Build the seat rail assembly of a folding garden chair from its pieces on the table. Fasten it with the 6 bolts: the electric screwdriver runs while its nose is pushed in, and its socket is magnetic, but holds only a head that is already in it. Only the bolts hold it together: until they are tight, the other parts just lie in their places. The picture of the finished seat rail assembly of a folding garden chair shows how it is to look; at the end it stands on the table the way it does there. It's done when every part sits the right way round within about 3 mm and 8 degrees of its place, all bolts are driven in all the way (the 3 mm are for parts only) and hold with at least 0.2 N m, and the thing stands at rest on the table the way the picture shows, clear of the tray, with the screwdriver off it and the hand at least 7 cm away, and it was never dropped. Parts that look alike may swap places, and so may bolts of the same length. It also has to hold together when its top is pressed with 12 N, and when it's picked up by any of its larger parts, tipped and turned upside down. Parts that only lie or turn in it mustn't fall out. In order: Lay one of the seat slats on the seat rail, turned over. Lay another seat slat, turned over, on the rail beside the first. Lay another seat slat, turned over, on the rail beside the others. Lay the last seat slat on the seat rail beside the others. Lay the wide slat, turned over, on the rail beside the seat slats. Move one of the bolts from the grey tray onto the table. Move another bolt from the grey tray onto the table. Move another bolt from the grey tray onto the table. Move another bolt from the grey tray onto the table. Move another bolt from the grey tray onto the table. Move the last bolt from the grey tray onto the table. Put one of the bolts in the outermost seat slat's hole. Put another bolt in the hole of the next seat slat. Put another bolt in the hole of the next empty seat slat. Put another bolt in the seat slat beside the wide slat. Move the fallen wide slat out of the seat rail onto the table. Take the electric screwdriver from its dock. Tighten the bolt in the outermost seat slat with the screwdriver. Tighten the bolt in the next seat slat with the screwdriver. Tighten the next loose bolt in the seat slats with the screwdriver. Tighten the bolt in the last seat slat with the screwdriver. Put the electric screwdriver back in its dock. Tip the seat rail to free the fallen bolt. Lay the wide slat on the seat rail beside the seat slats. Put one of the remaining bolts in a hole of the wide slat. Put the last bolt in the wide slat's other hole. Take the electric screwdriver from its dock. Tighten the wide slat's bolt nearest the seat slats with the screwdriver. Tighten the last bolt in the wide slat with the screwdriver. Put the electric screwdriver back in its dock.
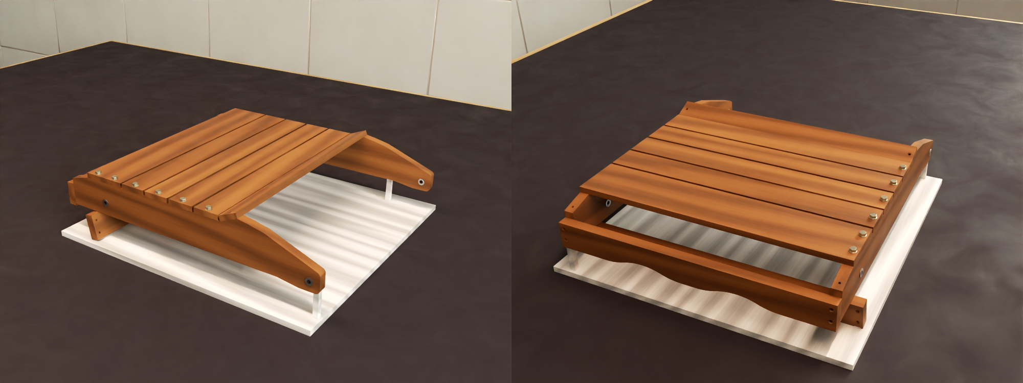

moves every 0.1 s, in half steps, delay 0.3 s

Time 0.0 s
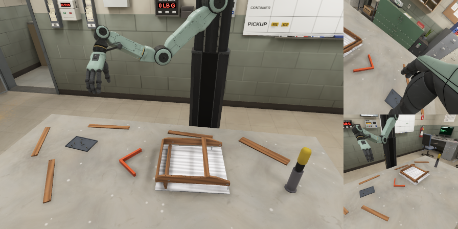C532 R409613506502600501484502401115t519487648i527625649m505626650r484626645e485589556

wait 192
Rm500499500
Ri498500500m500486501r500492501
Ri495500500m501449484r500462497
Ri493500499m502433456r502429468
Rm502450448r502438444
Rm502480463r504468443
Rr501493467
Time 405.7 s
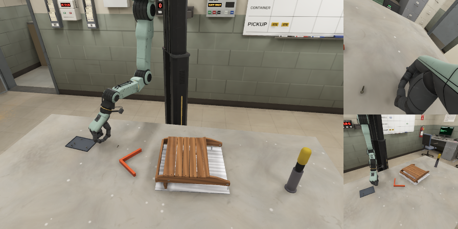C532 R403689485510600499426507434000t522547628i526562630m508553578r486551569e452635587

R547502505505560504500
R552502506506564502500
R553502504506566502500
R549502506506562502500
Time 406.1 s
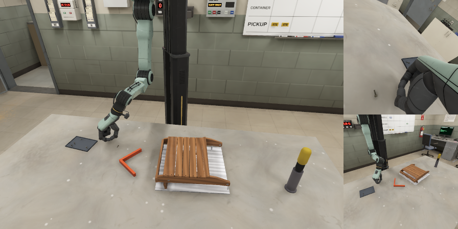C532 R413689486506600497405505470000t522547628i526562630m508553578r486551569e455634584

R542502505506554499500
R532510505506542499500
R522518505504528498500
R512520502501514498500t501503498
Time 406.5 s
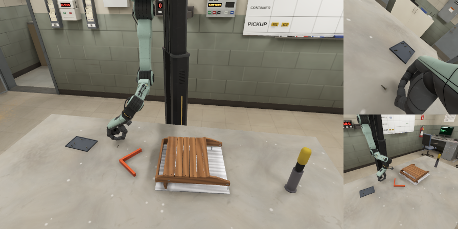C532 R424689487501600497402502518000t522548628i526562630m508553578r486551569e458631572

R504518501501504498500
Ri500498499
R500502500
hold
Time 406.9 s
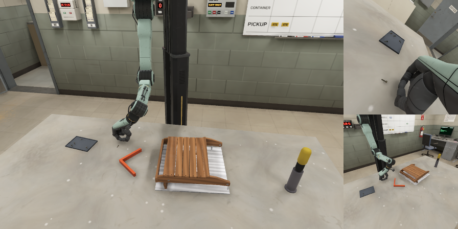C532 R429693488500600498408501540000t522548628i526562630m508553578r486551569e459628564

hold
Rt500503499
Rt500501500i500499500
Rt500499500i500501500
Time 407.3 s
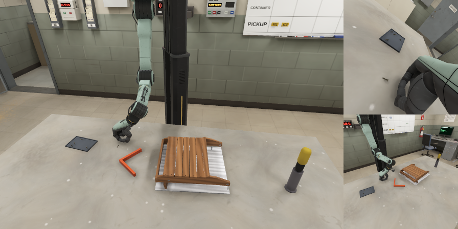C532 R429694488501600499408501540000t523548628i525562630m508553578r486551569e459628564

hold
Rt500498500i500501500
Rt500496500i499505500m500500502r500499503
Rt500493500i499508500m500498505r500499506
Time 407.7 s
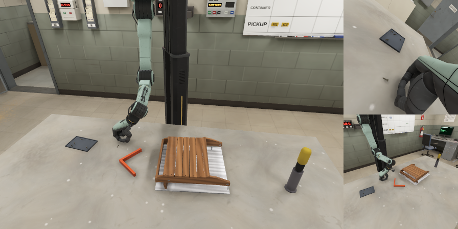C532 R429694488501600499408501540000t522547628i525563630m508553578r486551569e459628564

Ri499508500m500497506r500499507
Rm500498505r500499506
Rm500500503r500499504
Rm500502505r500499503
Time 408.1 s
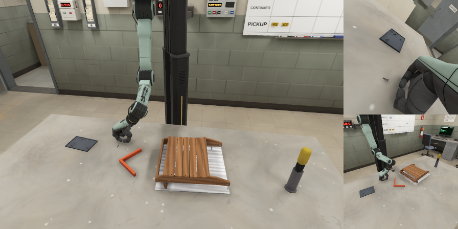C532 R429694488501600499408501540000t522543628i525568630m508553580r486550572e459628564

hold
Rm500500503
Rm500500501
hold
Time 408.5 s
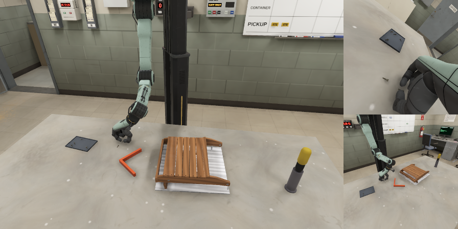C532 R429694488501600499408501540004t522540628i524573630m508552587r486548579e459628564

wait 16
R496492499
R490480500500498500500
R467478499499492502500
R433488500498486503500
R409496502495480503500
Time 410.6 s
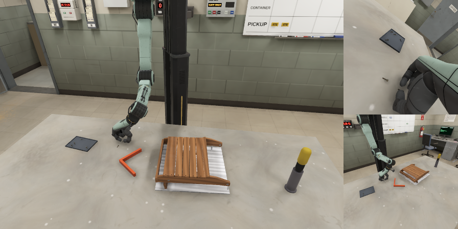C532 R429693488501600499408501540004t522540628i524573630m508552589r486548579e459628564

R401496503493476505500
R398494503493476505500
R398496500493478505500
R399496498493478505500
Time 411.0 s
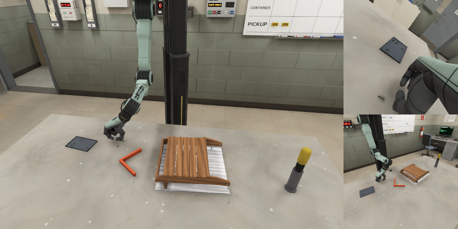C532 R419690488500600497405501533004t522540628i524573630m508552589r486548579e455629568

R399496501493476505500
R399496501492476507500
R398498500492476507500
R405498501493478505500
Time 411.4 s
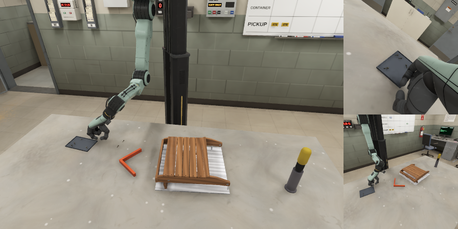C532 R393689487499600493401500513004t522540628i524573630m508552589r486548579e449631573

R416498499493482505500
R433498500493486505500
R456498501496490505500
R477498500
